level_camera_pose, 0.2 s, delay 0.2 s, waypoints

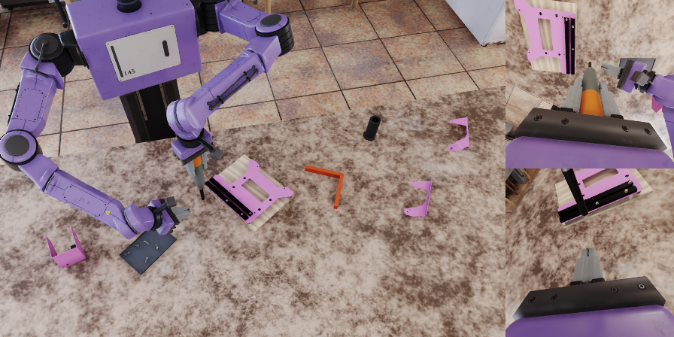R -212 1125 619, 55 68 50, 60 10 -80, 2. L -156 930 655, 0 100 -1, -77 -1 -64, 30. Base. Camera 1932, 0 82 57, 100 0 0
R447781405555568550560510420002 L461733414500600499423499436030 B500500500

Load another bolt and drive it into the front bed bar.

R456785410561550561570500429000 L458738412500600499412499452020
